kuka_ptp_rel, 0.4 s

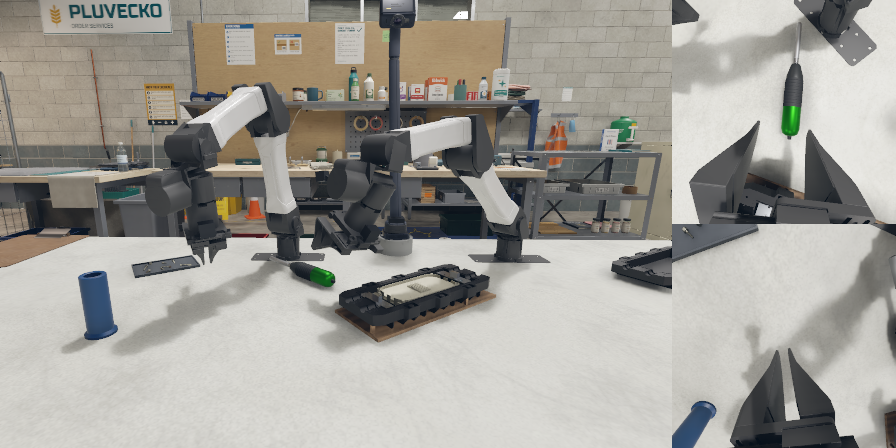R joints -22 12 105 71 93 -51, 284 -440 68, -15 0 -99, -48 88 7, 12. L joints 53 49 51 68 62 96, 277 -184 100, -27 -43 -86, -66 73 -16, 60. Camera 1019 -143 312, -97 -3 -22, -3 100 0

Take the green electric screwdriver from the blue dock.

R: PTP_REL {A1 -17.68, A2 -0.39, A3 -0.01, A4 -4.54, A5 -1.56, A6 -12.23}
L: PTP_REL {A1 5.81, A2 5.82, A3 -2.45, A4 -1.70, A5 -4.09, A6 13.02}
L: GRIP(60.0)
